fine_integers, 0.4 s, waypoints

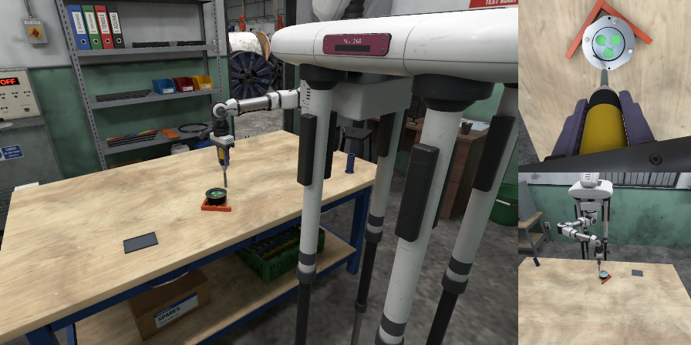R 678 122 200, 0 -1 -100, 99 11 0, 33. Base. Camera -361 636 678, 75 -50 -42, -56 -83 -2
67778,12157,20006,20894,23351,-94,3281,0,0,0

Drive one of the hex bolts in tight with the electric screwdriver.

67791,12128,19792,20891,23348,-59,10,2,-1,1
